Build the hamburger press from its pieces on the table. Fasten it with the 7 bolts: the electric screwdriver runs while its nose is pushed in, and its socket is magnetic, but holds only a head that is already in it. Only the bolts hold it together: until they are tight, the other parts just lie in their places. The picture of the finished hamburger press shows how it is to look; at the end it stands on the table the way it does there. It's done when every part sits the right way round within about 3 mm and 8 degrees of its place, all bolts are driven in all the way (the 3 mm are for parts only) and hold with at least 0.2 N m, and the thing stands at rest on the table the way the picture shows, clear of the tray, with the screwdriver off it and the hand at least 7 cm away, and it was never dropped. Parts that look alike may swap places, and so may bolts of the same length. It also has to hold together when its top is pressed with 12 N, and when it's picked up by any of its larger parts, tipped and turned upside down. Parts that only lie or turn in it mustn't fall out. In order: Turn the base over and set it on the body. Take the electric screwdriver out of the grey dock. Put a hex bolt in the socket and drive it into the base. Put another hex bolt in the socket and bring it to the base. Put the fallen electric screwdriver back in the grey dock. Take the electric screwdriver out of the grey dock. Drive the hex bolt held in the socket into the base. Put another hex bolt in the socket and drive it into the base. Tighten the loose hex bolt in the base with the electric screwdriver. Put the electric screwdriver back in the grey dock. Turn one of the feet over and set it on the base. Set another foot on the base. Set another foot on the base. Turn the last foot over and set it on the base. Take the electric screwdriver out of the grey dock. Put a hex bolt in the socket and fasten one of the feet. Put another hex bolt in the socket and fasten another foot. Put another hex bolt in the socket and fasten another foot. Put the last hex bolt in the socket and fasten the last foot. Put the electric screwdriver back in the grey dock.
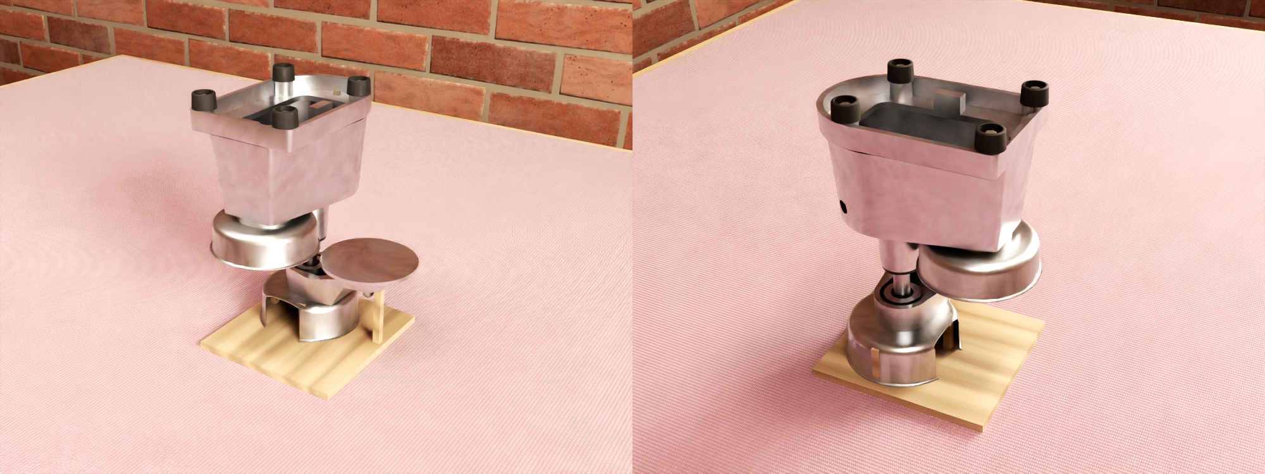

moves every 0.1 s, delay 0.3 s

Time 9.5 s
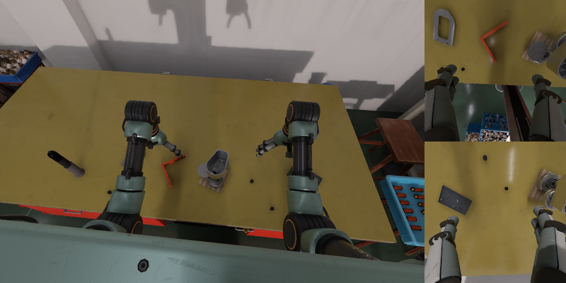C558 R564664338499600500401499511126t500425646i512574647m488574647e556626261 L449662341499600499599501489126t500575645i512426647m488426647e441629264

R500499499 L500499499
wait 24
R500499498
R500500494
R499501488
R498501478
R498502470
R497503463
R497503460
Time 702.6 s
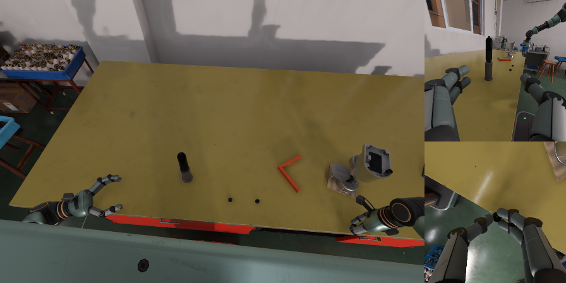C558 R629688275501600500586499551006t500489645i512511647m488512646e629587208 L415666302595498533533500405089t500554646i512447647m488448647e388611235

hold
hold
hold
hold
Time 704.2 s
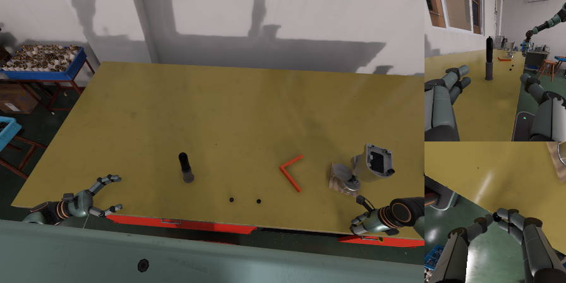C558 R628688275500600500586500551006t500488646i512511647m488512646e627587208 L414665302595498533533500405089t500554646i512447647m488448647e387611235

Rt500505498
hold
hold
hold
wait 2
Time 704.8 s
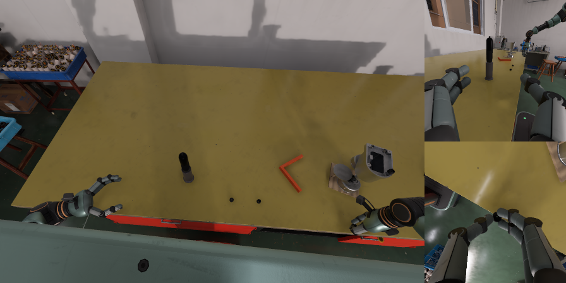C558 R628688275500600500586500551006t500488646i512511647m488512646e627587208 L414665302595498533533500405089t500554646i512447647m488448647e387611235

Ri500496498
hold
hold
Ri500497499
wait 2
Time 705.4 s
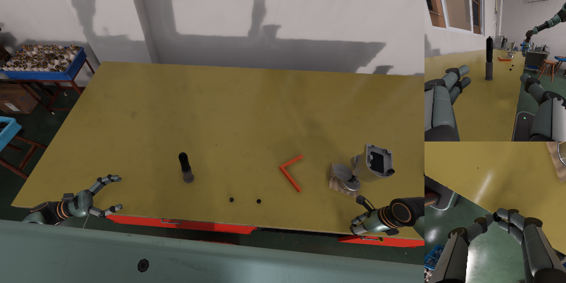C558 R628688275500600500586500551006t500488646i512511646m488512646e627587208 L414665302595498533533500405089t500554646i512447647m488448647e387611235

hold
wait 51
R500498501500502500500
R499495503500505500500
R499490507500510500500
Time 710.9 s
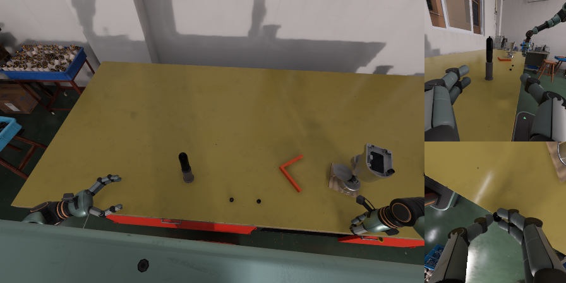C558 R628688275500600500586500551006t500488646i512511646m488512646e627587208 L414665302595498533533500405089t500554646i512447647m488448647e387611235

R498483512500516500500
R495475518500522500500
R492467523500527500500
R491463525500529500500
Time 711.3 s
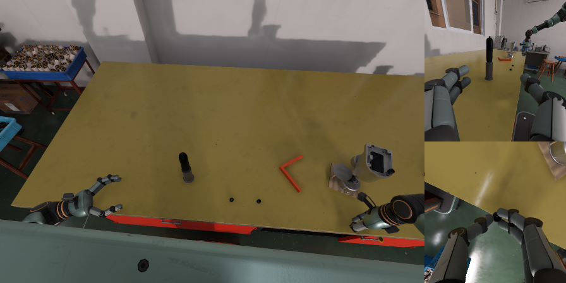C558 R628685278500600500592500538006t500488646i512511646m488512646e629585210 L414665302595498533533500405089t500554646i512447647m488448647e387611235

R490460527501529500500
R489460527500528500500
R489461527500527500500
R492461527500528500500
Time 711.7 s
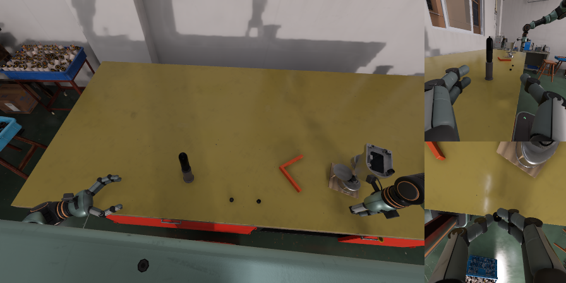C558 R624670289500600500600500500006t500488646i512511646m488512646e633579217 L414665302595498533533500405089t500554646i512447647m488448647e387611235

R495462527500529500500
R499464528500530500500
R504469528500530500500
R511476528500530500500
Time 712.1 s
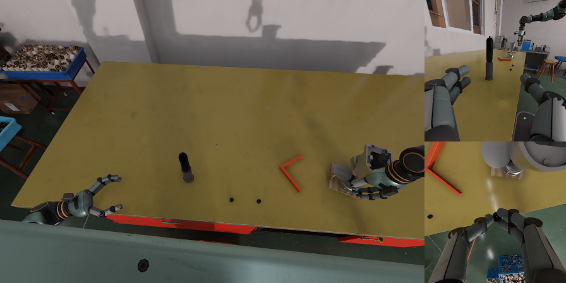C558 R621654301500600500592500460006t500489646i512511646m488512646e632584223 L414665302595498533533500405089t500554646i512447647m488448647e387611235

R519484528500531500500m500498500
R525492526500530500500
R528499520500525499500
R526502515501520499500m500496499
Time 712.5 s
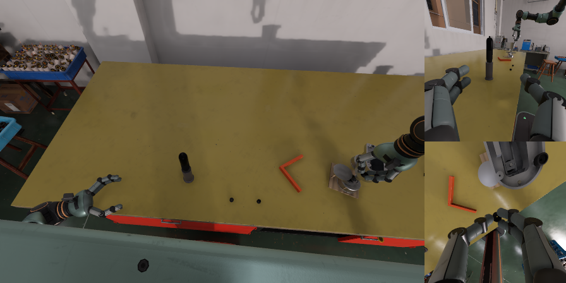C558 R626644313500600499566500425006t500489646i512511646m488512646e626595234 L414666302595498533533500405089t500554646i512447647m488448647e387611235

R519503509501513499500
R512502505501507499500
hold
hold
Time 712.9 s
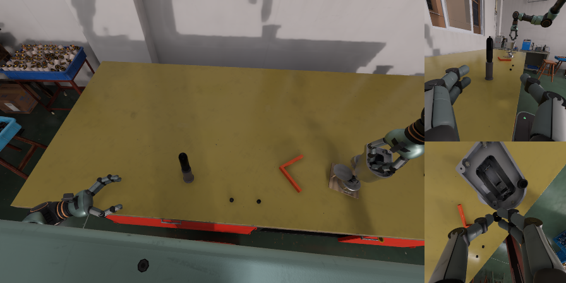C558 R636644320500600500542500409006t500489646i512511646m488512647e622598242 L414665302595498533533500405089t500554646i512447647m488448647e386611235

hold
hold
hold
hold
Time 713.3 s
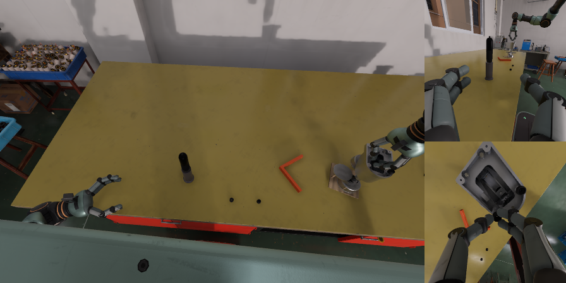C558 R637645321500600500540500408006t500489646i512511646m488512647e622599243 L414665302595498533533500405089t500554646i512447647m488448647e387611235

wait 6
Rm500496498
hold
hold
Rm500497499
R500501499
R499503500
